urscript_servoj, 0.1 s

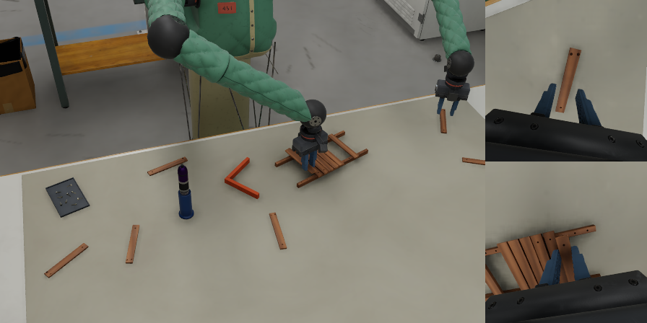R joints 105 13 -126 101 -83 55 65, 715 78 52, 4 1 -100, 29 -96 0, 20. L joints 40 89 -56 106 85 -74 -12, 585 677 47, 0 0 -100, 49 87 0, 36. Torso joints 629. Base. Camera 1988 -551 1357, -70 22 -68, 29 96 1
servoj([1.8382, 0.2269, -2.1981, 1.7663, -1.4425, 0.9534, 1.1341]) # right
rq_move(208) # right
servoj([0.6958, 1.5568, -0.9861, 1.8544, 1.4759, -1.2890, -0.2085]) # left
rq_move(172) # left
set_torso([0.629])
set_base([0.000, 0.000, 0.0000])

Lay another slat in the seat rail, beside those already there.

servoj([1.8245, 0.2208, -2.2024, 1.7475, -1.4543, 0.9441, 1.1307]) # right
rq_move(218) # right
servoj([0.6773, 1.5409, -0.9966, 1.8399, 1.4591, -1.2631, -0.2070]) # left
set_base([0.000, 0.000, 0.0001])
